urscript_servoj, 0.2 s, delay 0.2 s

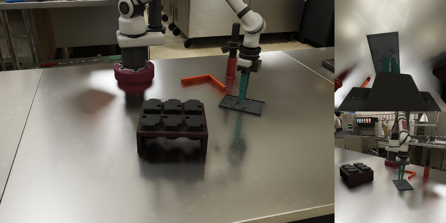R joints -45 51 81 -18 56 -9, 346 332 45, 3 -3 -100, 66 -75 4, 6. Camera 1201 -133 531, -84 19 -51, 22 98 1
servoj([-0.7819, 0.8924, 1.4194, -0.3074, 0.9761, -0.1569])
rq_move(234)

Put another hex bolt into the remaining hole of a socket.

servoj([-0.6892, 0.9959, 1.1149, -0.6742, 1.6410, -0.6190])
rq_move(235)
